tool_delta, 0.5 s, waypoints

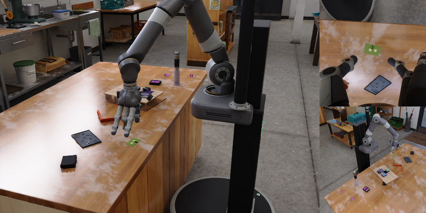R -137 652 1331, 0 100 0, -33 0 -94, 87, tips 0 -56 176, 30 125 157, 0 54 178, -30 125 157. Base. Camera 751, -1 39 92, 100 2 0

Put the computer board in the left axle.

R500500510500500500500t500500500i500499500m500500500r500499500
